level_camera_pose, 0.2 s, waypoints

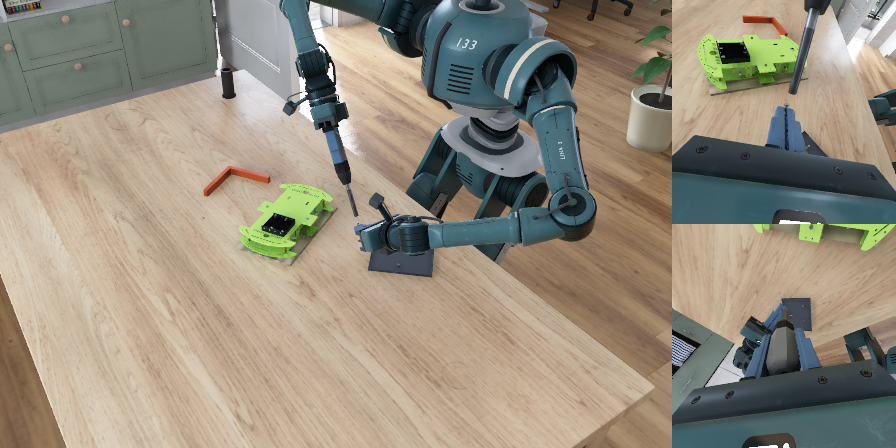R 6 780 1252, 28 87 -42, 15 39 91, 31. L 56 926 1172, -48 48 73, 83 0 55, 2. Base. Camera 1017, 0 61 79, 100 0 0
R501695563528587458515539591031 L514732543452548573583500555002 B500500500

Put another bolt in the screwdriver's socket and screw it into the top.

R501695563528587458515539591000 L514731543452549573584501555000
